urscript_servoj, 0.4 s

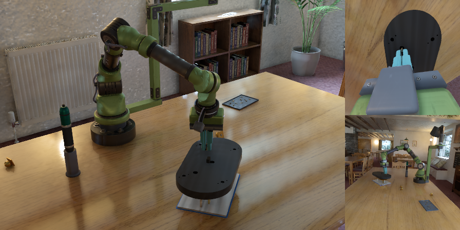R joints 22 40 43 85 -41 84 -138, 445 88 126, -14 13 -98, 69 73 0, 6. Camera 1268 -612 718, -74 52 -42, 58 81 -2
servoj([0.3782, 0.6990, 0.7562, 1.4815, -0.7235, 1.4706, -2.4109])
rq_move(239)

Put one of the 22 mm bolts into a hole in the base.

servoj([0.3761, 0.7058, 0.7537, 1.4862, -0.7225, 1.4576, -2.4043])
rq_move(255)
